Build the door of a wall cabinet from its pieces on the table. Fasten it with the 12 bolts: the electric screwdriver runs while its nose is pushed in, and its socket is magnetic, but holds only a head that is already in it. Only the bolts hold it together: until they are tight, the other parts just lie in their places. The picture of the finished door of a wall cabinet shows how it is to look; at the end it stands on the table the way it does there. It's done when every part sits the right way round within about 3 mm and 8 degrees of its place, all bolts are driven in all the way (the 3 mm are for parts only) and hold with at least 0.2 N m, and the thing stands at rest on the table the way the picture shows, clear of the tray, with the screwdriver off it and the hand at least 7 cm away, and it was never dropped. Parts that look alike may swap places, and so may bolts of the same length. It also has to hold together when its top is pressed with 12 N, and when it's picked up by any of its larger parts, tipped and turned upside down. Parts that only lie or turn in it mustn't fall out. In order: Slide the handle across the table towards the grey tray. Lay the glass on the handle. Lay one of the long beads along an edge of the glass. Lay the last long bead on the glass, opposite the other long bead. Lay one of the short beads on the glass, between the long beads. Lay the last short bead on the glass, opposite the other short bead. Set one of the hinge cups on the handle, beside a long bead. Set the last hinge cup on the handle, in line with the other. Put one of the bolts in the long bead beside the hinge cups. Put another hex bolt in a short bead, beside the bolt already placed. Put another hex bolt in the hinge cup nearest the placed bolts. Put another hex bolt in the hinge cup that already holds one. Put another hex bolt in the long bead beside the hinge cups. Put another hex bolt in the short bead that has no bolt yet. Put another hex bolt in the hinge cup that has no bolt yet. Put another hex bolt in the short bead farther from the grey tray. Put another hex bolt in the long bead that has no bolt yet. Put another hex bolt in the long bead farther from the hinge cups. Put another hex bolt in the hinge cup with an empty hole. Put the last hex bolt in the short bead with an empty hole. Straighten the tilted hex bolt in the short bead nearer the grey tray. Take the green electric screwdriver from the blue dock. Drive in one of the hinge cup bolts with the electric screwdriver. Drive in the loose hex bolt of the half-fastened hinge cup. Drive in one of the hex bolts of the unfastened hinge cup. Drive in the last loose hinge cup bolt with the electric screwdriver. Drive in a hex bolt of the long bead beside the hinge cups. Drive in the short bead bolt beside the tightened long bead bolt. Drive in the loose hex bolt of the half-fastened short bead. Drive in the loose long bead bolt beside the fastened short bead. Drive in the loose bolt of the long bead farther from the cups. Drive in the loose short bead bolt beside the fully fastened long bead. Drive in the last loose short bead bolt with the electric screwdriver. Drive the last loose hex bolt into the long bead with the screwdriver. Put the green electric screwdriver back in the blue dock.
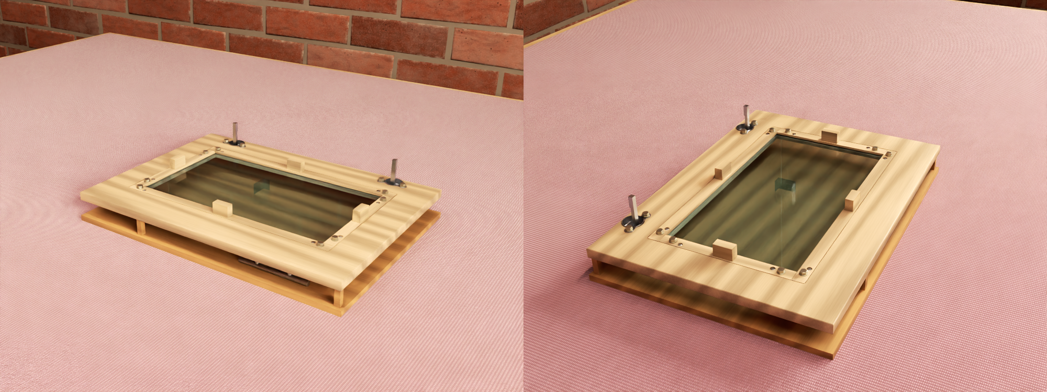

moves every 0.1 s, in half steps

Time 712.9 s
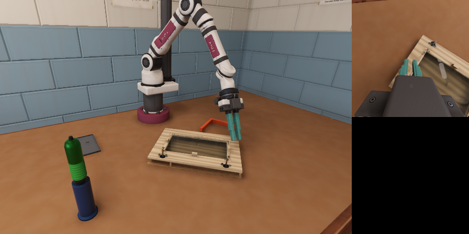C524 R553589399514585449404499472011

R480526561
R488532534500500498500
R493532515
R497524505
R500514500
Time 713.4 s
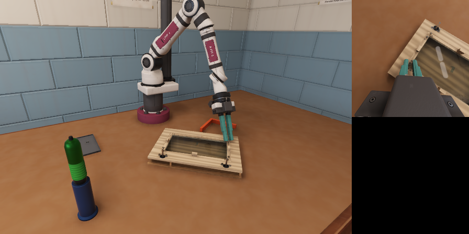C524 R551596408514584448404500473011

hold
hold
hold
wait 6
R500500500500500500489
hold
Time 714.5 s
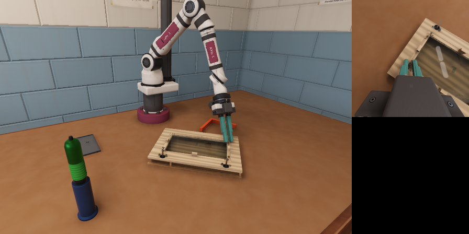C524 R551597408514585449404500473009

hold
hold
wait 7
R498500500503500503500
R498500500513500505500
R498500500521500509500
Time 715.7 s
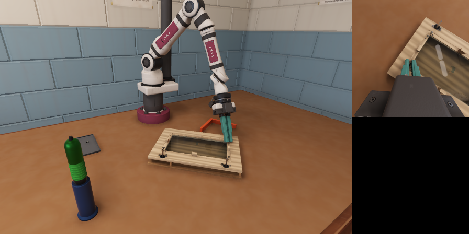C524 R550597408513587452404499473006

R500500498523500509500
R500500498523500509500
R500500498523500507500
R500500498523500509500
R500500498523500509500
